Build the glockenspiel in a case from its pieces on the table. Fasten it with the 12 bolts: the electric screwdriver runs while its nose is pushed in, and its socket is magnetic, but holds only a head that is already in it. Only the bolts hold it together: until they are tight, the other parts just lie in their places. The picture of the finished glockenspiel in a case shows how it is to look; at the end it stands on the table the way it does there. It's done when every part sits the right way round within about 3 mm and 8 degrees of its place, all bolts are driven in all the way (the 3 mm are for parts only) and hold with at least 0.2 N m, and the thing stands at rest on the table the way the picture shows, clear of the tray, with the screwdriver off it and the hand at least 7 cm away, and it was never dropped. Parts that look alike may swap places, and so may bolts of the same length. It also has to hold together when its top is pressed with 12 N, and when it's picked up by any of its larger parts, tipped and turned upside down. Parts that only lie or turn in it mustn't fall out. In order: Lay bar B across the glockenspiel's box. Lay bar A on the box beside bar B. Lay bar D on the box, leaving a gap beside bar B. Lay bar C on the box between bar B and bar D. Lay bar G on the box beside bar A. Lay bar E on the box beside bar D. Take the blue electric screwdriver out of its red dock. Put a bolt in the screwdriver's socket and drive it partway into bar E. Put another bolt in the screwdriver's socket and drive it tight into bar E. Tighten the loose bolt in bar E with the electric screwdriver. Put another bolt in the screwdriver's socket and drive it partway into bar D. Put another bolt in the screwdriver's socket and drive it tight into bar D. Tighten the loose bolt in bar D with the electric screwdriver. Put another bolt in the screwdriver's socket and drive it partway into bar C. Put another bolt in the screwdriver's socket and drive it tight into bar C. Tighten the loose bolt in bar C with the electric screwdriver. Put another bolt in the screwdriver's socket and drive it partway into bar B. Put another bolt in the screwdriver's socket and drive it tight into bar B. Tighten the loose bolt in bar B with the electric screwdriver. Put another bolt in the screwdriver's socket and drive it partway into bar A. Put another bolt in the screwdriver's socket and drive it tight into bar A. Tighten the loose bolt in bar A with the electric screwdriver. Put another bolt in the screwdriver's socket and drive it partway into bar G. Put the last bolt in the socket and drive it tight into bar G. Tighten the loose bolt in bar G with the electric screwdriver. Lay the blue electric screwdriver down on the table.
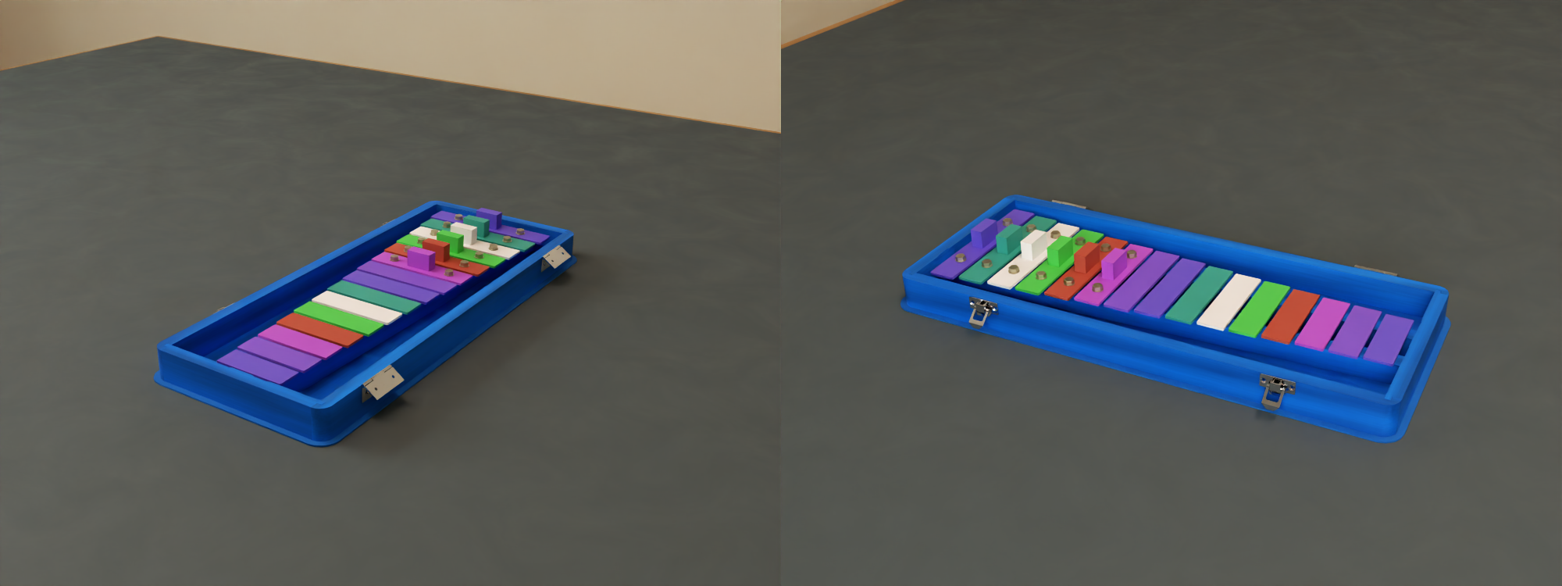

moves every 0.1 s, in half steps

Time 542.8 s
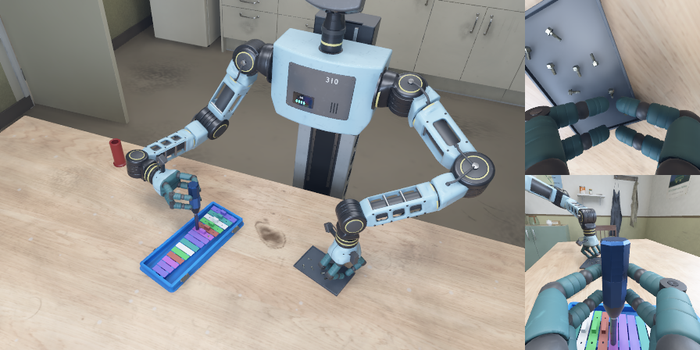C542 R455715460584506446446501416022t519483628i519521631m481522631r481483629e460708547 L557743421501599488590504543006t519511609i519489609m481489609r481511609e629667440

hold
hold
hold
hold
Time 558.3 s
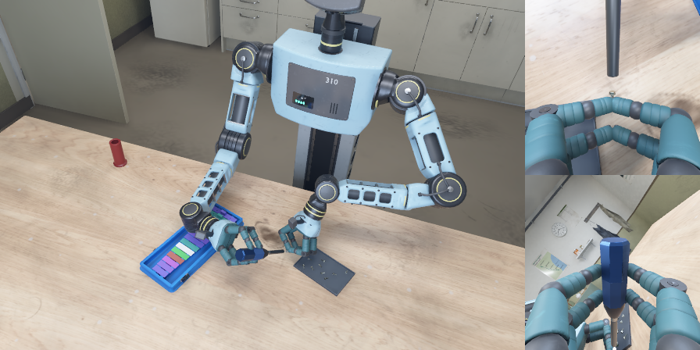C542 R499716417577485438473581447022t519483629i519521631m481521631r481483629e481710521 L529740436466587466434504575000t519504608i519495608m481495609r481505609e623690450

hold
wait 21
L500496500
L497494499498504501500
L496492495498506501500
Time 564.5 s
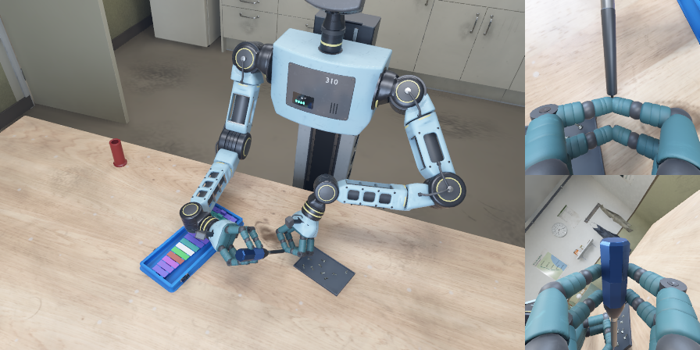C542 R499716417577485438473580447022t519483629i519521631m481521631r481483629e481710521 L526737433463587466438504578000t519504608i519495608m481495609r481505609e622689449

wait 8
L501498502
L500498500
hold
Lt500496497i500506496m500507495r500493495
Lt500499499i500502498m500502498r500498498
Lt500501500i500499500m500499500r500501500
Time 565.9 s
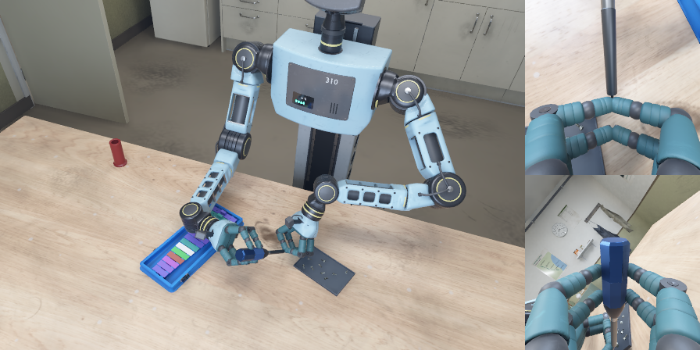C542 R499716417577485438473580447022t519483629i519521631m481521631r481483629e481710521 L526737433463587466438505578000t519504608i519495608m481494609r481506609e622689449

Lt500504500i500496500m500497500r500503500
Lt500506500i500494500m500495500r500505500
Lt500507500i500494500m500495499r500505499
Lm500496500
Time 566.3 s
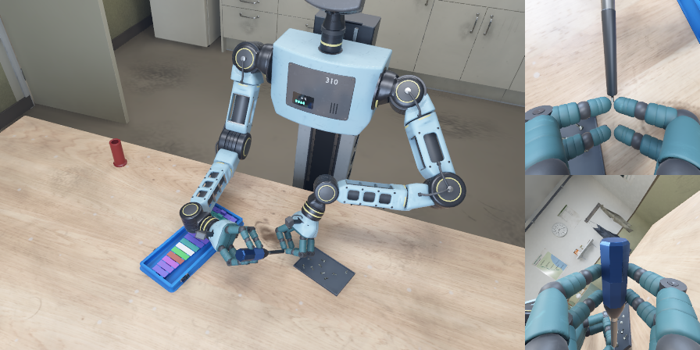C542 R499716417577485438473580447022t519483629i519521631m481521631r481483629e481710521 L526737433463587466438505579004t519510608i519490608m481490609r481510609e622689449

hold
Lr500501500
hold
hold
Lt500500501i500499501
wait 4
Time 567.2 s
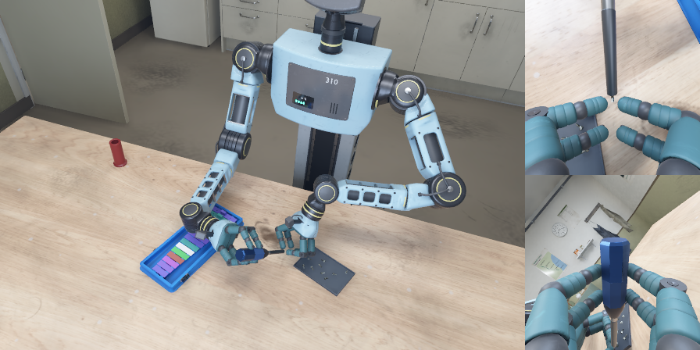C542 R499716417577485438473580447022t519483629i519521631m481521631r481483629e481710521 L526737433463587466438505579009t519513609i519487609m481488609r481512609e622689449

hold
hold
hold
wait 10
R499496503 L502500504
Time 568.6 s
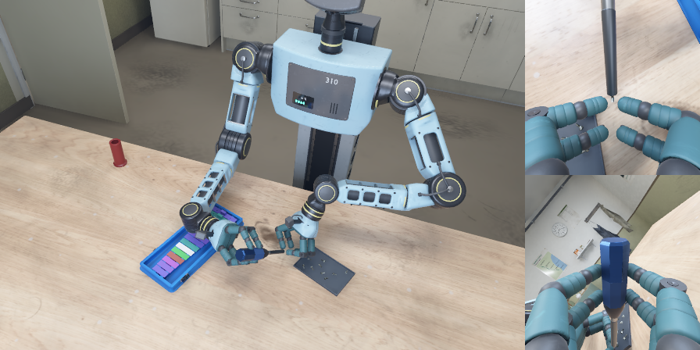C542 R499716417577485438473580447022t519483629i519521631m481521631r481483629e481710521 L526737433463587466438505579009t519513609i519487609m481488609r481512609e622689449

R491484495 L514504507501504497500
R479470492499500503500 L534508506505510491500i500501500m500501500r500499500
R460462514490498511500 L560508488513528476500t500499500
R445462543481498522500 L581506465522546461500
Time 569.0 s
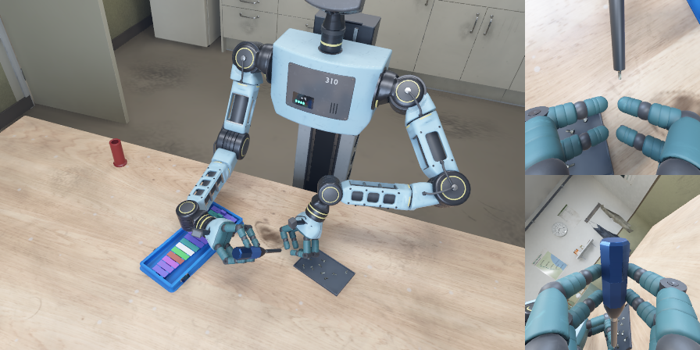C542 R496713416577486438471579446022t519483629i519521631m481521631r481483629e479709520 L531738433466589470443506582009t519512609i519488609m481488609r481512609e625687448

R431466576470498531500 L596500445527560448500
R425472596464496536500 L601494438526568442500
R423474606461496540500 L603490437522570437500
R423476610462496542500 L599494441517568437500m500499500
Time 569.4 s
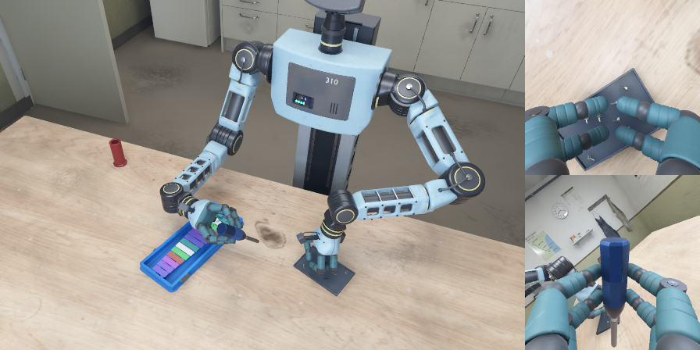C542 R484709429580491441458561433022t519483629i519521631m481521631r481483629e473711530 L545738422489599491478507597007t519512609i519488609m481489609r481511609e627677443

R423476610460496543500 L578506455512554448500
R423476610460494543500 L551518472506536466500
R425478609460494543500 L526518486502518481500
R425478609462494542500 L513512494500508491500
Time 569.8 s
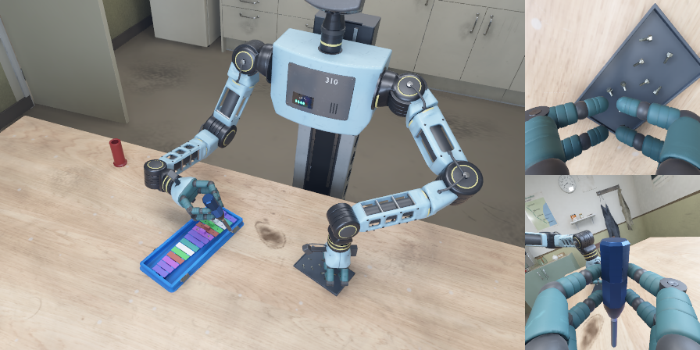C542 R470706447582498444447533422022t519483629i519521631m481521631r481483629e467711541 L554740416509599496503504600007t519512609i519488609m481488609r481511609e624674441

R428484608461494540500
R435492598464494536500
R456512571475494527500
R476528539485496516500
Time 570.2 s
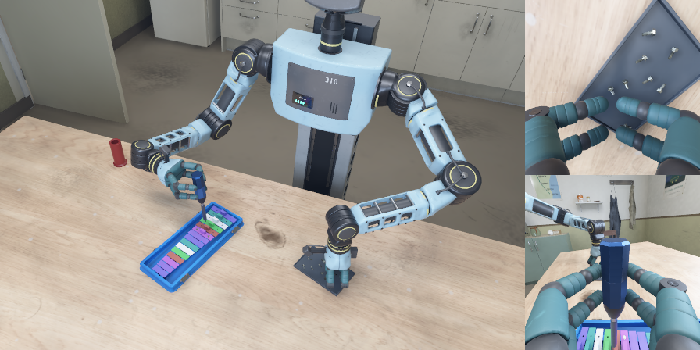C542 R458706462583505445445506417022t519483629i519521631m481521631r481483629e463710550 L555741415511599496505504600007t519512609i519488609m481488609r481511609e623674440

R492526517
R499516507
hold
hold
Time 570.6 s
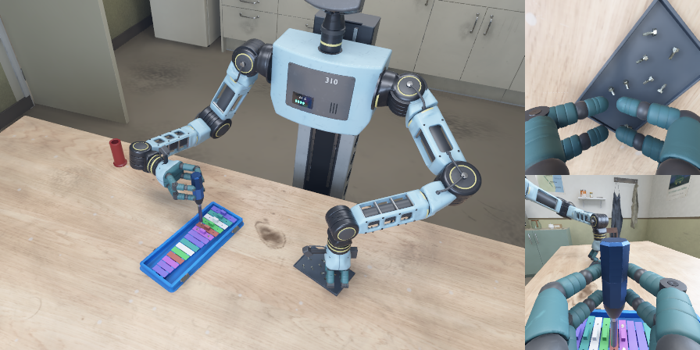C542 R457709464584506446446502416022t519483629i519521631m481521631r481483629e463710551 L555741415511599496505504600007t519512609i519488609m481488609r481511609e623675440

hold
hold
hold
hold
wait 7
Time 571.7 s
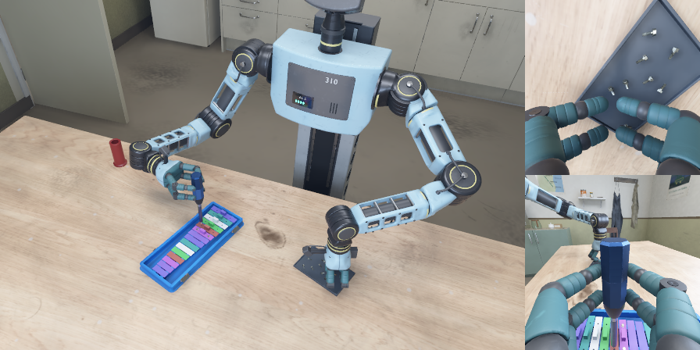C542 R457709464584506446446502416022t519483629i519521631m481521631r481483629e463710551 L555741415511599496505504600007t519512609i519488609m481488609r481511609e623675440

hold
hold
hold
hold
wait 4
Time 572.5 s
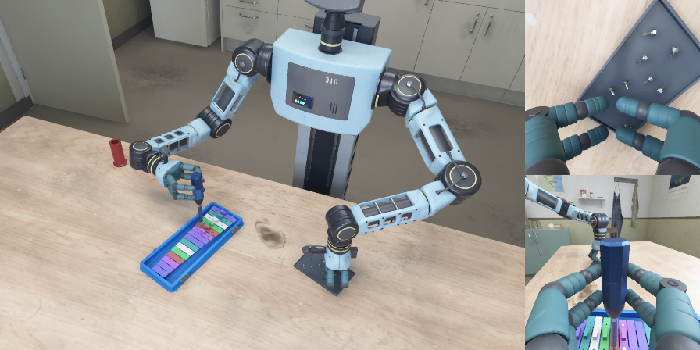C542 R457709464584506446446502416022t519483629i519521631m481521631r481483629e463710551 L555741415511599496505504600007t519512609i519488609m481488609r481511609e623675440

hold
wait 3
R501502502 L502504504
R500508500 L503512503
R500510500 L503514503
